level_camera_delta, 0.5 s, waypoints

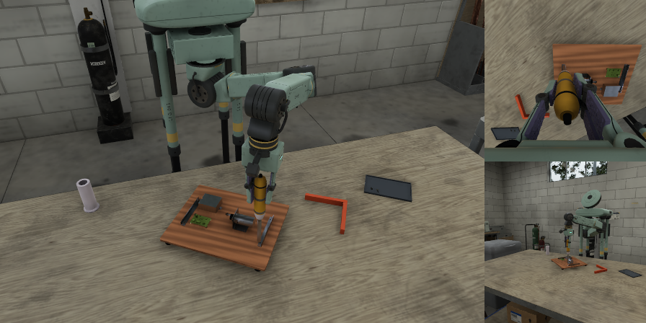R 36 572 662, -3 100 1, -94 -3 34, 29. Base. Camera 779, -1 58 81, 100 1 0

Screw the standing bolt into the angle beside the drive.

R504505506500500500472
